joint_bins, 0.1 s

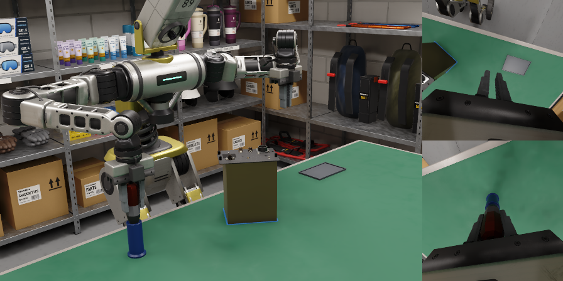R joints 94 75 -100 112 -91 84 -138, 387 -350 900, 0 -1 -100, 9 100 -1, 33. L joints 72 71 -46 125 -79 115 -126, 329 298 1033, 0 0 -100, 0 100 0, 13. Torso joints 384. Base. Camera 1395 -954 1420, -72 62 -30, 66 75 -4

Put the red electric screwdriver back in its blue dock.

128 128 128 128 128 128 128 111 128 128 128 128 128 128 128 31 128 128 128 128
